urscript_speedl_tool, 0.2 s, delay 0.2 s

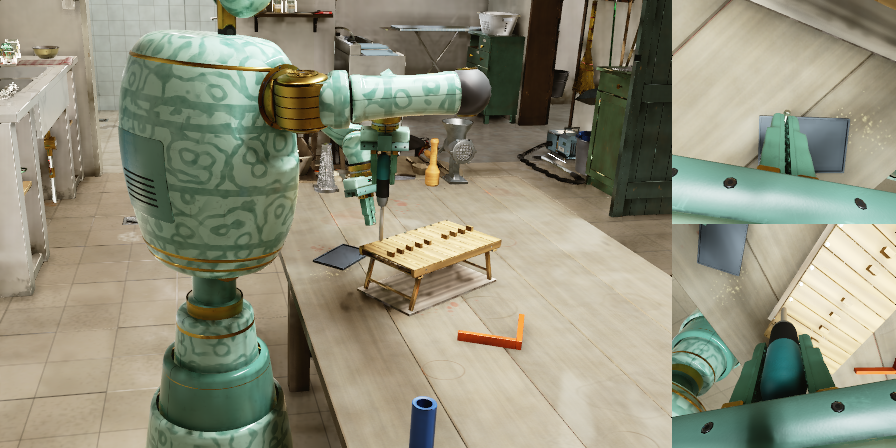R 122 477 1651, 1 100 0, 100 -1 -5, 31. L 106 643 1825, 20 96 -21, -68 -2 -73, 2. Base. Camera 1507, 1 34 94, 100 -2 0

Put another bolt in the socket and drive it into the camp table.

speedl(in_tool([0.000, 0.000, 0.000, 0.00, 0.00, 0.00]), a=5) # right
rq_move(255) # right
speedl(in_tool([0.224, -0.013, 0.036, -0.02, 0.79, 0.10]), a=5) # left
rq_move(247) # left
set_base([0.000, 0.000, 0.00])
